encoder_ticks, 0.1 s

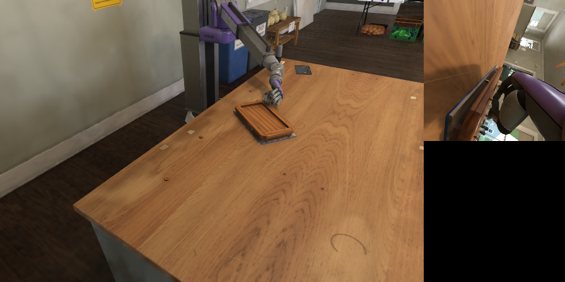R joints 36 76 312 -77 -34 12, 718 -656 50, -31 -86 -41, 94 -34 0, 0, tips 17 43 103, 20 54 103, 7 33 79, -8 29 71, -17 31 64. Torso joints 595. Base. Camera 1205 -1810 698, -47 67 -58, 82 57 -2
2456,2915,312,1174,1665,2179,0,17,43,103,20,54,103,7,33,79,-8,29,71,-17,31,64,595,0,0,2048

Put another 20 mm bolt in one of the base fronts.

2456,2915,312,1174,1664,2180,0,17,44,103,20,54,102,7,34,79,-8,29,71,-17,31,65,595,0,0,2048
